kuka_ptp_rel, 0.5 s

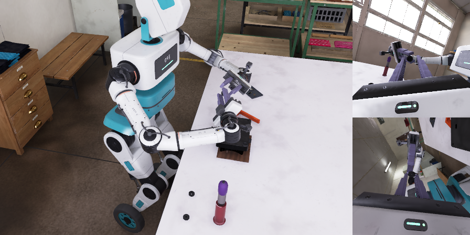R joints 66 32 -62 72 -23 87 -142, 430 -19 1058, -50 86 2, -46 -25 -85, 24. L joints 32 45 -40 103 -23 52 -64, 430 36 1051, 0 -96 27, -89 12 44, 39. Torso joints 307. Base. Camera 853 -1211 1883, -38 70 -61, 88 48 0

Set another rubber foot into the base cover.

R: PTP_REL {A1 -0.18, A2 -0.86, A3 0.52, A4 -0.38, A5 0.45, A6 0.05, A7 -0.76}
R: GRIP(20.4)
